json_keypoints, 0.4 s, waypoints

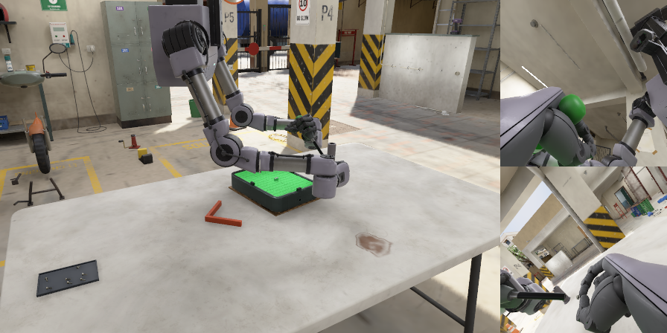R 517 -88 154, -28 94 -20, 95 30 7, 0, tips 16 41 108, 21 51 109, 5 44 66, -12 42 58, -27 39 53. L 375 -16 291, -75 -66 10, -46 41 -79, 0, tips 15 -23 124, 19 -30 116, 5 -43 77, -11 -39 75, -27 -37 73. Base. Camera 319 -1346 641, -7 93 -37, 100 7 -1
{"right": {"points": [550.4, -200.3, 178.5, 507.5, -90.6, 153.5, 526.5, -84.7, 155.0], "thumb": [15.5, 40.7, 107.7], "index": [21.2, 50.8, 109.1], "middle": [5.0, 44.0, 65.9], "ring": [-11.6, 41.9, 58.1], "little": [-27.5, 39.0, 53.4]}, "left": {"points": [465.2, 62.6, 279.1, 370.8, -12.0, 283.5, 380.0, -20.1, 299.3], "thumb": [14.7, -23.0, 123.6], "index": [19.0, -29.7, 115.5], "middle": [5.0, -43.5, 76.8], "ring": [-11.0, -39.4, 75.1], "little": [-26.6, -36.5, 72.8]}, "base": [0.0, 0.0, 0.000]}

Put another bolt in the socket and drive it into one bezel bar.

{"right": {"points": [527.2, -185.6, 211.7, 497.3, -78.3, 166.0, 517.1, -74.4, 166.7], "thumb": [16.5, 43.2, 106.8], "index": [21.2, 47.3, 106.6], "middle": [5.0, 44.0, 65.8], "ring": [-11.4, 41.1, 58.6], "little": [-27.2, 38.8, 53.7]}, "left": {"points": [465.4, 62.7, 280.4, 371.0, -12.0, 284.0, 380.1, -20.1, 299.8], "thumb": [17.9, -39.3, 120.4], "index": [18.0, -13.0, 100.9], "middle": [5.0, -43.3, 74.1], "ring": [-11.0, -40.6, 65.8], "little": [-26.7, -37.3, 58.9]}}
